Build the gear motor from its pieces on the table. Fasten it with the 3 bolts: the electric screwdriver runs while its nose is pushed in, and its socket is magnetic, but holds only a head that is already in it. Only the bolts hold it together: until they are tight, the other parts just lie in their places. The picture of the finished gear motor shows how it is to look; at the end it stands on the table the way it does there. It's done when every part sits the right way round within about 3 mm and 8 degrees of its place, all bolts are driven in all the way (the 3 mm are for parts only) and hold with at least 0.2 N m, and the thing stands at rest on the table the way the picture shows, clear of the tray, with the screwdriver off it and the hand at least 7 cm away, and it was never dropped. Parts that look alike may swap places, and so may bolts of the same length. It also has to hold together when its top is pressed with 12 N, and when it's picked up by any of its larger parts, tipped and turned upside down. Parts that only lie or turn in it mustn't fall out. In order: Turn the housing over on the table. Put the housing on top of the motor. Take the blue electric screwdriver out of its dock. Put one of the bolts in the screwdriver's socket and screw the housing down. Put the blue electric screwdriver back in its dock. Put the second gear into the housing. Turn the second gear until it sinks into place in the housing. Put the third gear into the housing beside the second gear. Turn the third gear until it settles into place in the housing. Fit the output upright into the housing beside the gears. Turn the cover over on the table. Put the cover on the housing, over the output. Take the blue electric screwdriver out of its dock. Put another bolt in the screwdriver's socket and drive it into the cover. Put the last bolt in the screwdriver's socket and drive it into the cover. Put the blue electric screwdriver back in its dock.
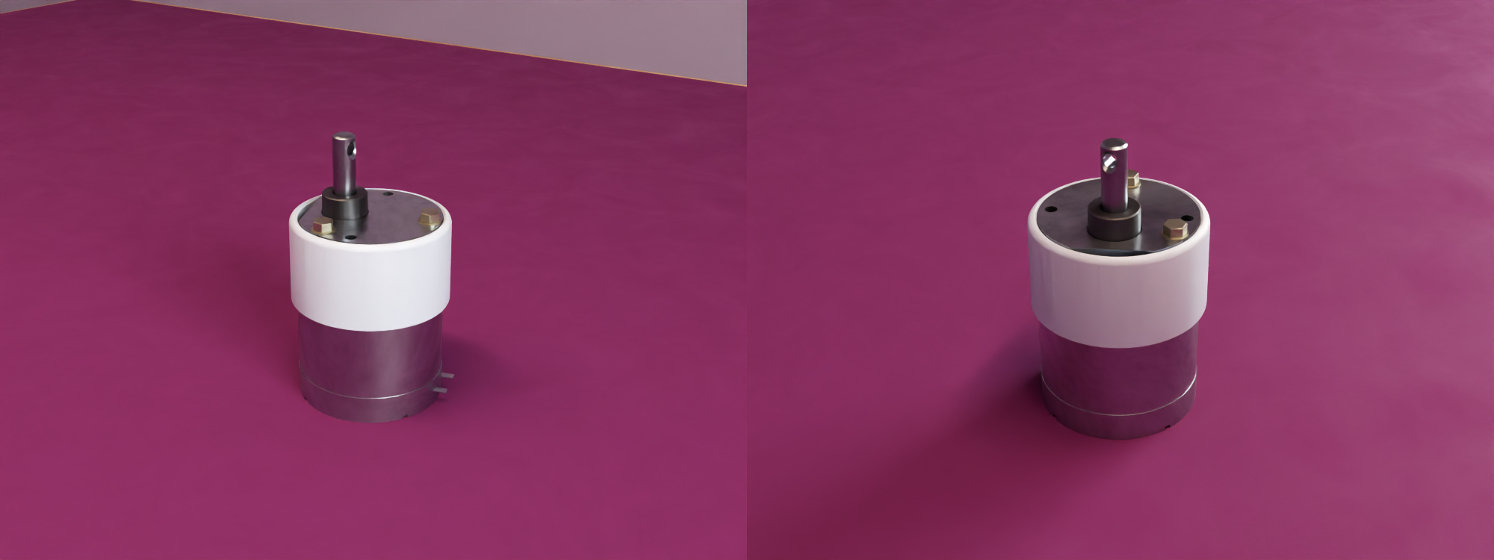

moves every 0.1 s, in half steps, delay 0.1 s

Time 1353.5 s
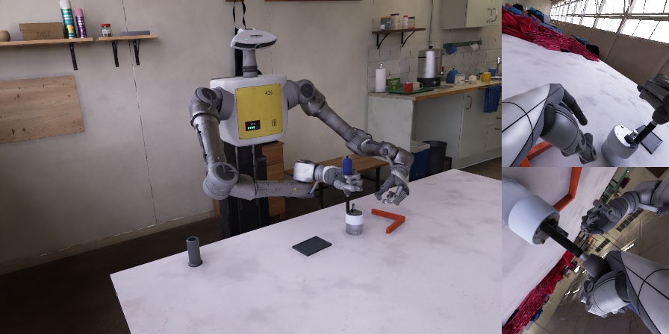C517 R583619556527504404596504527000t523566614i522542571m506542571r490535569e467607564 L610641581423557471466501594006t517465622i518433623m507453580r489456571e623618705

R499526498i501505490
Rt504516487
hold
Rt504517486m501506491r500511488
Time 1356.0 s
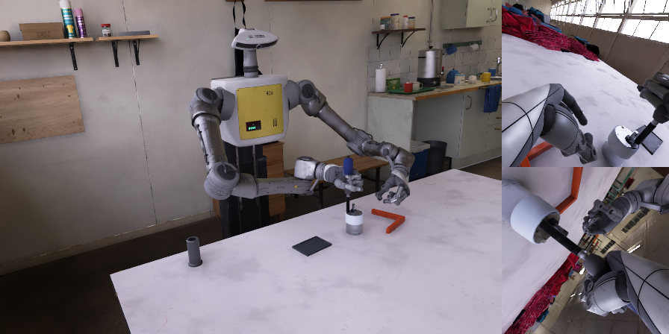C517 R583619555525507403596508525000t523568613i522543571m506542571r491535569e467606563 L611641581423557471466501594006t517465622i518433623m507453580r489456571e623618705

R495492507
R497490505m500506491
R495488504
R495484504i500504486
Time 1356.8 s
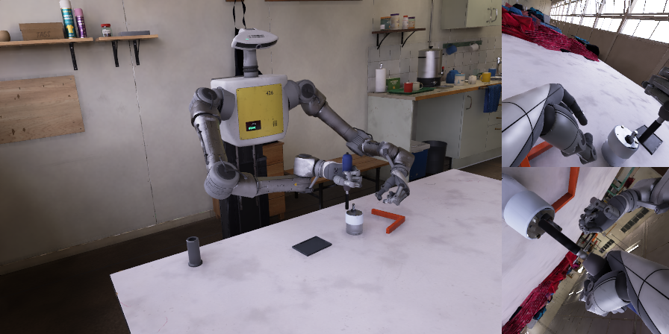C517 R582615556525505403597508525000t523568613i522543571m506542571r491535569e467605563 L610641581423557471466501594006t517465622i518433623m507453580r489456571e623618705

R497480503
R497486503i500503486r499512489
R497490503
hold
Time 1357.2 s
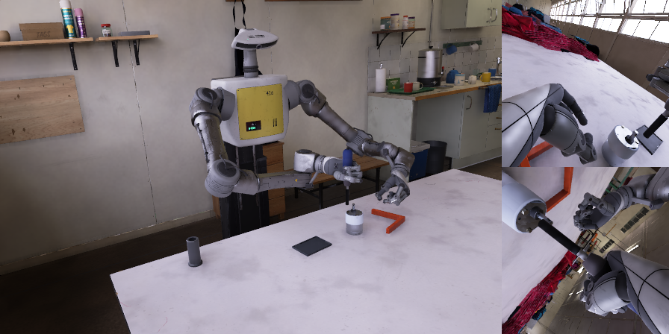C517 R582611556525505403596508525000t523567614i522543571m506542571r490535568e468603562 L610641581423557471466501594006t517465622i518433623m507453580r489456571e623618705

hold
hold
hold
hold
hold
hold
Rm500506491
hold
hold
Rr498512489
hold
hold
hold
hold
hold
hold
hold
hold
hold
Rr499512489
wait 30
Ri499503485
hold
hold
hold
hold
hold
hold
hold
Ri500503485
hold
hold
hold
hold
hold
hold
hold
hold
hold
hold
hold
hold
hold
hold
hold
hold
hold
hold
hold
hold
hold
hold
hold
hold
hold
hold
Ri501503485
hold
hold
hold
hold
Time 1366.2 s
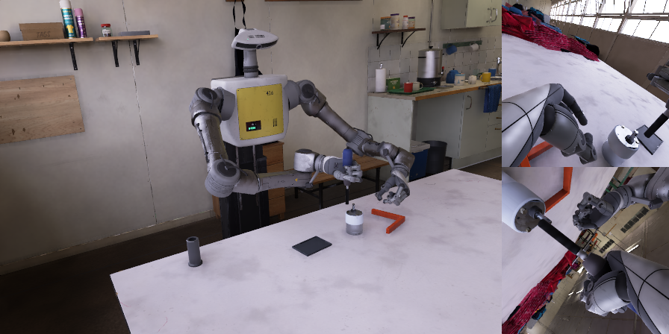C517 R582611556525505403597508525000t523567614i522543571m506542571r490535569e468603562 L610641581423557471466501594006t517465622i518433623m507453580r489456571e623618705

hold
Ri500503485
hold
hold
hold
hold
Rr498512490
Ri499503485
hold
hold
hold
hold
hold
Rr499511489
hold
hold
Ri500503485
hold
Rm500507491
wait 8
Rr499511488
hold
hold
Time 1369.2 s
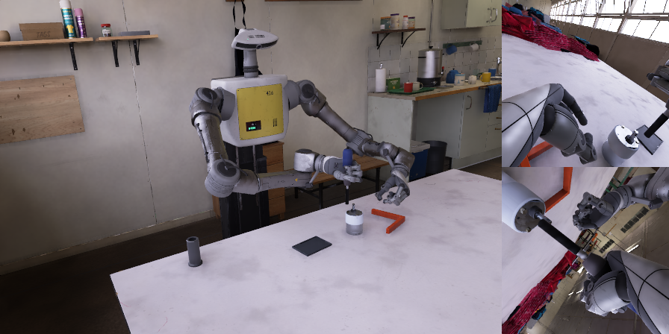C517 R582611556525505403597508525000t523567614i522543571m506542571r490535569e468603562 L610641581423557471466501594006t517465622i518433623m507453580r489456571e623618705

hold
hold
R490498498 L501492502
R480498491 L508484504
R462496479503504500500 L516470507
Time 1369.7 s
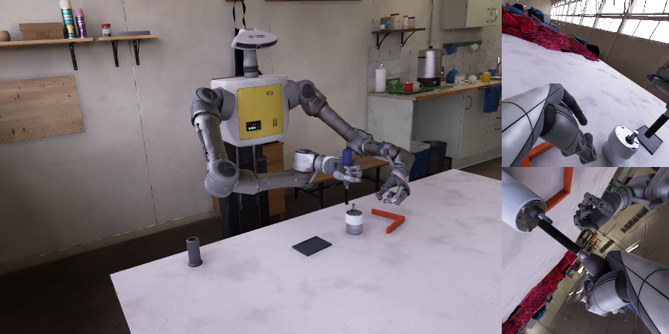C517 R581611556525505403597508525000t523567614i522543571m506542571r490535569e468603561 L611641581423557471466501594006t517465622i518433623m507453580r489456571e623618705

R442494467500506500500e449488484 L526454510
R425492458500506500500 L538438516
R410492449500508500500r498512489 L545426518
R405490446502510499500e411478485 L549422520
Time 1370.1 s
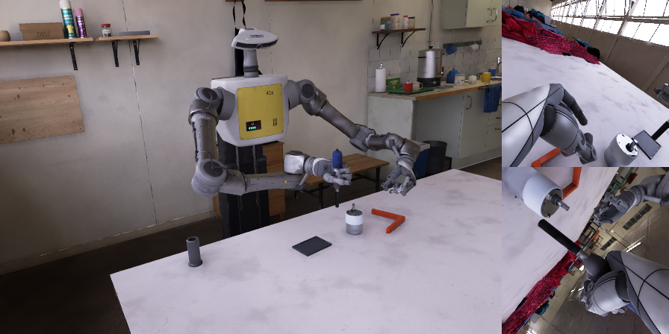C517 R569611548521505402597508522000t523567614i522543571m506542571r490535569e457602559 L618631583423557471465501594006t517465622i518433623m507453580r489456571e627613707

R405490446500510500500 L549422520
R406490444500510500500r499512489 L545428518
R406488444500510500500e409468496 L538438516
R405488446500508500500 L527452511
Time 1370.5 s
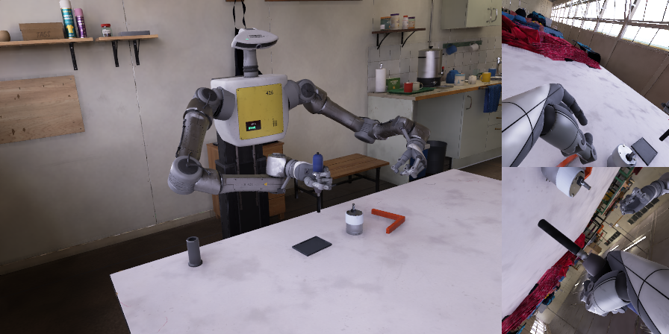C517 R550609536515505401598508515000t523567614i522543571m506542571r490535569e438597557 L628616587423557471465501594006t517465622i518433623m507453580r489456571e633605709

R403490447500508500500e410460503 L518468509
R402492448500510500500m499506491 L507484505
R401490444500510500500e415456512 L503492503
R402490445500510500500
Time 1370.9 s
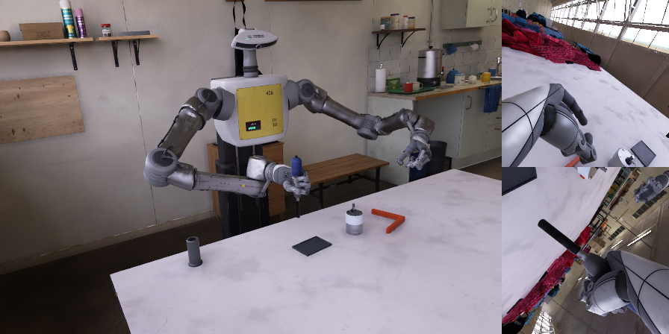C517 R530607525510504401599508510000t523567614i522543571m506542571r490535569e418589557 L631611588423557471465501594006t517465622i518433623m507453580r489456571e636601709

R402490448500510500500i501503485m500507490e421452520
R403490450500510500500
R405490448500508500500m500506491e432450524
R405490446500508500500
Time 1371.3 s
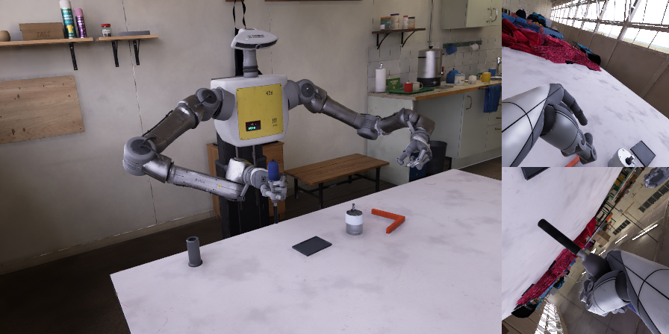C517 R510606514503504400600508504000t523567614i522543571m506542571r490535569e401580562 L632610588423557471466501594006t517465622i518433623m507453580r489456571e636601709

R405492446500510500500e443450528
R406492447500510500500
R406492447500510500500i500503486
R413494452500508500500e460458524
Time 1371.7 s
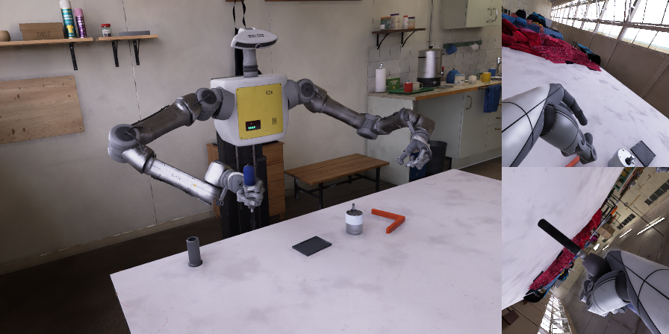C517 R490604502497503400600508497000t523567614i522543571m506542571r490535569e388569568 L632610588423557471466501594006t517465622i518433623m507453580r489456571e636600709

R422492457502506499500
R441494468502506499500
R461496480
R481498492
